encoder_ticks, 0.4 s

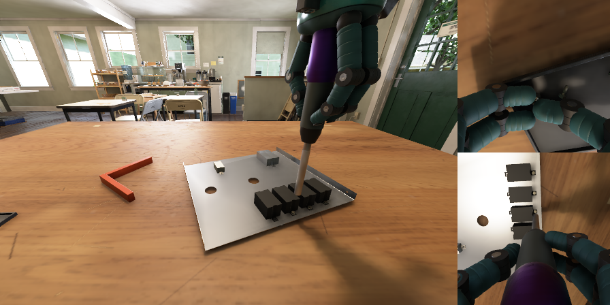R joints 102 59 -63 118 -84 97 62, 421 -116 195, 2 -1 -100, -94 -35 -1, 20, tips 0 -19 145, 12 18 146, -12 19 147. L joints 56 104 -68 120 -91 46 102, 356 410 4, 6 -12 -99, 35 93 -9, 0, tips 0 8 129, 12 -7 130, -12 -6 130. Torso joints 424. Base. Head 0 24. Camera 194 0 231, 91 0 -41, 0 -100 0
3207,2718,1336,3392,1090,3149,2751,20,0,-19,145,12,18,146,-12,19,147,2680,3237,1272,3414,1018,2572,3205,0,0,8,129,12,-7,130,-12,-6,130,424,0,0,2048,2048,2322

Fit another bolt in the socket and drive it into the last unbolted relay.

3208,2718,1337,3392,1092,3149,2751,5,0,11,129,12,-6,136,-12,-8,136,2684,3247,1277,3420,1029,2578,3201,0,0,4,127,12,-3,128,-12,-3,128,424,0,0,2048,2048,2323
